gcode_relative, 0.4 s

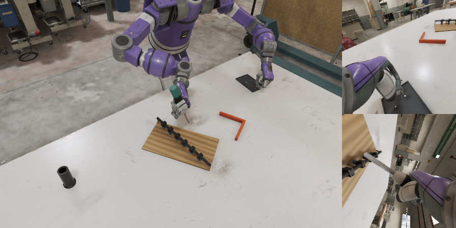R 576 -441 943, 18 -92 -36, 98 15 10, 0, tips 35 63 103, 20 37 69, 6 36 68, -9 33 63. L 508 181 787, -12 -30 -95, -97 26 4, 0, tips 18 -41 105, 19 -54 107, 7 -45 63, -10 -43 56. Base. Camera 1149 -800 1596, -61 39 -69, 53 85 1

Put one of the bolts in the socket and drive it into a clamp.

T1 G91 G1 X-5.2 Y77.3 Z-30.9 A10.4 B-2.4 C4.7 S0.0
T1 M100 (middle) -1.4 0.0 0.0
T2 G91 G1 X10.0 Y-31.8 Z0.7 A-8.5 B5.7 C6.2 S0.0
T2 M100 (middle) 0.0 -0.2 1.3
T2 M100 (ring) 0.0 1.0 1.0
